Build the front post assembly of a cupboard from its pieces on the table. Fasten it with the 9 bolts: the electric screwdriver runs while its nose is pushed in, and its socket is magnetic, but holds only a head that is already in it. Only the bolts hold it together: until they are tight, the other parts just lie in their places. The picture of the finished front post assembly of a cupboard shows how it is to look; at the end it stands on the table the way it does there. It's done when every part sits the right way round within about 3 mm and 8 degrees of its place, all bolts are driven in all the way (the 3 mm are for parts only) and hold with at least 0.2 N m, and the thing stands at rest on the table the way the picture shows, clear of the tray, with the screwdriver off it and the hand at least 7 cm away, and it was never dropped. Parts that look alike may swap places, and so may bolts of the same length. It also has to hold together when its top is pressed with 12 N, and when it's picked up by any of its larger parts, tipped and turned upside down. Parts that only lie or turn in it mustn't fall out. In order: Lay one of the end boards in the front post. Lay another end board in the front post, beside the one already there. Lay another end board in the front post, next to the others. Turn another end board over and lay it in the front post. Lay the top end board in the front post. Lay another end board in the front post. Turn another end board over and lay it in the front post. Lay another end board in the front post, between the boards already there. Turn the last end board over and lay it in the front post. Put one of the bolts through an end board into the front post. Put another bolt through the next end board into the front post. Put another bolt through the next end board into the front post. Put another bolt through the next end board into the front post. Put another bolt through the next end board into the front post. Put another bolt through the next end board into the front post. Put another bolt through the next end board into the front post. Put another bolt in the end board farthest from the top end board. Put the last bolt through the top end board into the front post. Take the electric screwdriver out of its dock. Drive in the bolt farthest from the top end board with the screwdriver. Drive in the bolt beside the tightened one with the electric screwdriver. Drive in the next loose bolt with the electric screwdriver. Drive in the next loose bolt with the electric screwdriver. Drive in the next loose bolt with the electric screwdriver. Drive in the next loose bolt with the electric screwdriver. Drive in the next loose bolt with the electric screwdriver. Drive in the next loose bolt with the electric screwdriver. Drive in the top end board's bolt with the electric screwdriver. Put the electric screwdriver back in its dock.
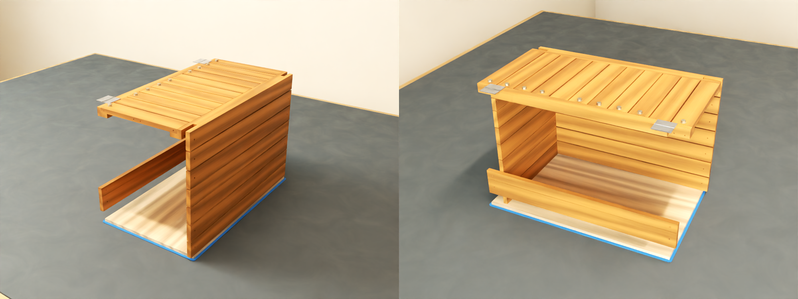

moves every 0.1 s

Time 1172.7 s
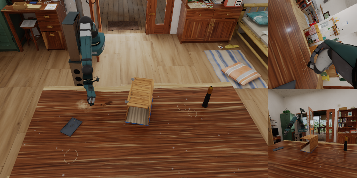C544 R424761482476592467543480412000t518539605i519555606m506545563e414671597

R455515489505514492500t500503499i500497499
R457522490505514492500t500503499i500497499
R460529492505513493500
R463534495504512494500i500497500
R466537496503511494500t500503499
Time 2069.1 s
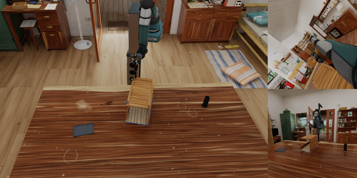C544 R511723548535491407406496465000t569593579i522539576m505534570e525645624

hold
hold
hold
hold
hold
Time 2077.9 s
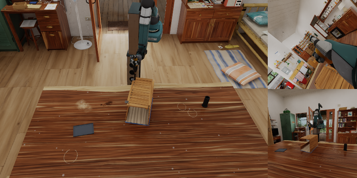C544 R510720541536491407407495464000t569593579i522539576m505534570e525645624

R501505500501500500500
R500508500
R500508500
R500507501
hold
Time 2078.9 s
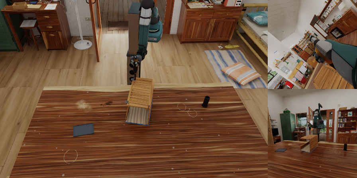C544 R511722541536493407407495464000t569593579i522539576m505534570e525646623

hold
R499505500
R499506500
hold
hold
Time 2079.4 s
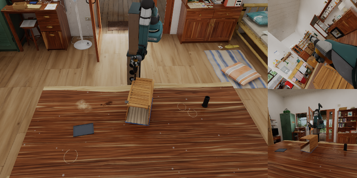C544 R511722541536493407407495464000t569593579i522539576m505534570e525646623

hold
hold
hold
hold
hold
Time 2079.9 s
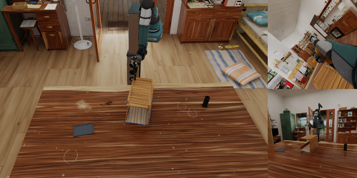C544 R511722541536493407407495464000t569593579i522539576m505534570e525646623

hold
hold
hold
R500506500
hold
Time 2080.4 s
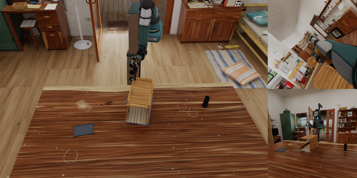C544 R511723541536493407407495464000t569593579i522539576m505534569e525646623

R500506501
hold
hold
hold
hold
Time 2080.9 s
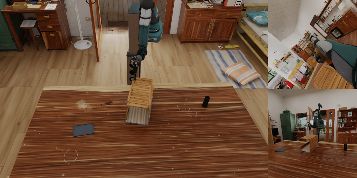C544 R511723541536493407407495464000t569593579i522539576m505534570e525646623

R499506500
hold
hold
hold
hold
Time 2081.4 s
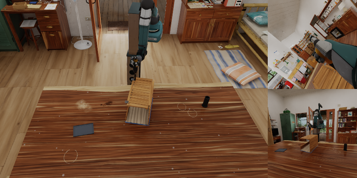C544 R511723541536493407407495464000t569593579i522539576m505534569e525646623

hold
hold
hold
hold
hold
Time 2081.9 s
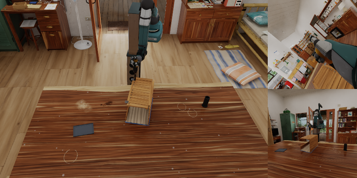C544 R511723541536493407407495464000t569593579i522539576m505534569e525646623

hold
R499505500
hold
R499505500
hold
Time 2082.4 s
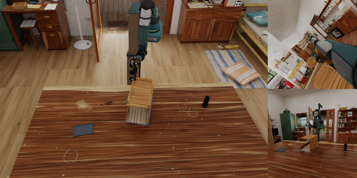C544 R511723541536493407407495464000t569593579i522539576m505534569e525647622

hold
hold
hold
hold
hold
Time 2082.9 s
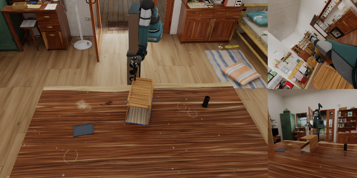C544 R510723541536493407407495464000t569593579i522538576m505533569e525647622

Ri500500492
Rm500502491
hold
hold
hold
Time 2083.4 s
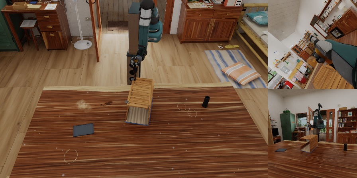C544 R511723541536493407407495464000t569593579i521538576m505533569e525647622

hold
hold
hold
hold
hold
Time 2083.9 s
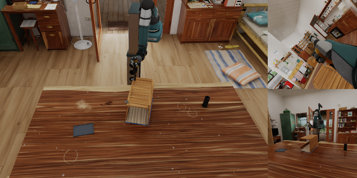C544 R510723541536493407407495464000t569593579i521538576m505533569e525647622

hold
hold
hold
hold
hold
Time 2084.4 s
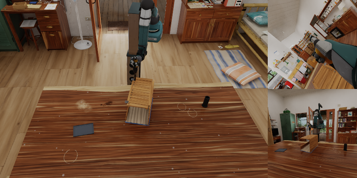C544 R510723541536493407407495464000t569593579i521538576m505533569e525647622

hold
hold
hold
hold
R500503500
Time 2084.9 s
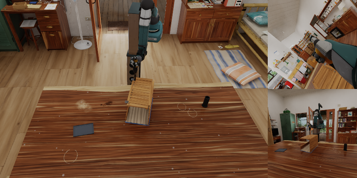C544 R510723541536493407407495464000t569593579i521538576m505533569e525647622

R500500501
R500497501
R499495500
R499494500
R500491501
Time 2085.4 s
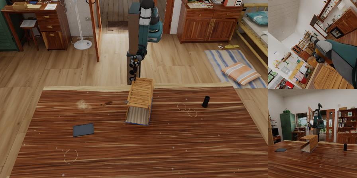C544 R510721541536491407407496465000t569593579i521538575m505533568e525645624

R501492502
R500495501
R499497496
R498496490
R498496486
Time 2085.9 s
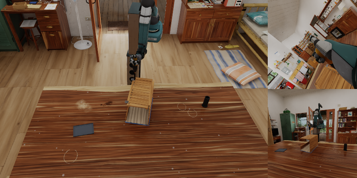C544 R510719539536491407407495464000t569593579i521538575m505533568e526644625

R497496484
R497499487
R498503494
R499503498
R500501500
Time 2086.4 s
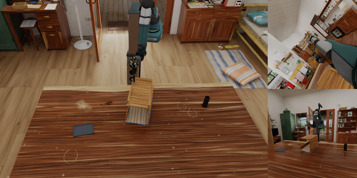C544 R509719534536491407407495464000t569593579i521538575m505533568e525646623

hold
hold
hold
hold
hold
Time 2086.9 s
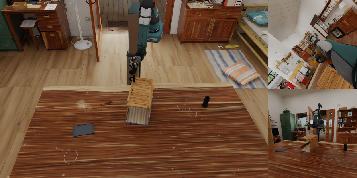C544 R509719534536491407407495464000t569593579i521538575m505533568e525646623

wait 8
R501500500
R502500500
R502501500
R502501500
R501502500
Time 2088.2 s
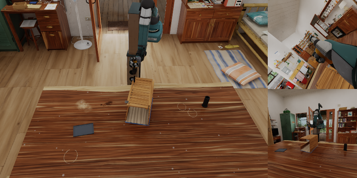C544 R509720534536491407407495464000t569593579i521538575m505533568e525646623

R500503500
R500504500
R501506500501500500500
R501507500
R501507500500500500500
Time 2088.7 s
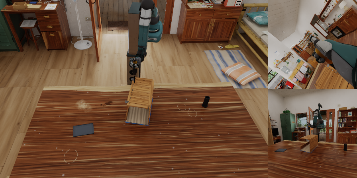C544 R510721534537492407407495464000t569593579i521538575m505533568e525647622

R500506500
hold
R499504500
hold
R500504500
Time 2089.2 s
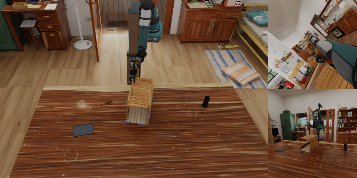C544 R510722534537492407407495464000t569593579i521538575m505533568e525648621

R500504500
hold
hold
hold
hold
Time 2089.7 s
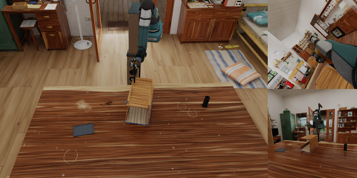C544 R510722534537493407407495464000t569593579i521538575m505533568e525648621

hold
R499503500
hold
R499504500
hold
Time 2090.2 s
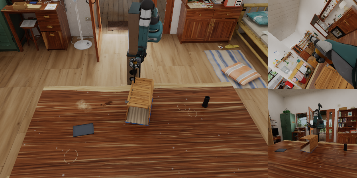C544 R509722534536492407407495464000t569593579i521538575m505533568e525648621

hold
hold
hold
R501504500
hold
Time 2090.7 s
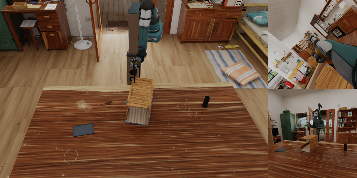C544 R510723534537492407407495464000t569593579i521538575m505533568e525648621

R500504500
hold
R499504500
hold
hold
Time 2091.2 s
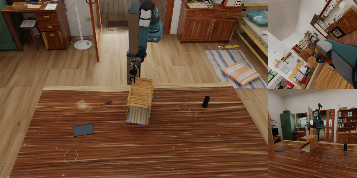C544 R509723534537493407407495464000t569593579i521538575m505533568e525648621

R500504501
R500505501
hold
hold
hold
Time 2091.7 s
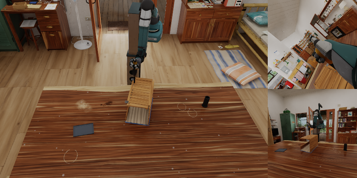C544 R510723534537493407407495464000t569593579i521538575m505533568e525648621

hold
R499504500
hold
R499505499
hold
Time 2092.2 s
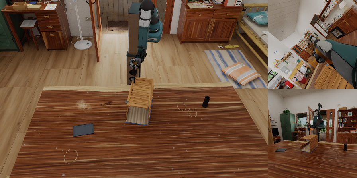C544 R509723534536493407407495464000t569593579i521538575m505533568e525649621

R500504500
hold
hold
R500504501
hold
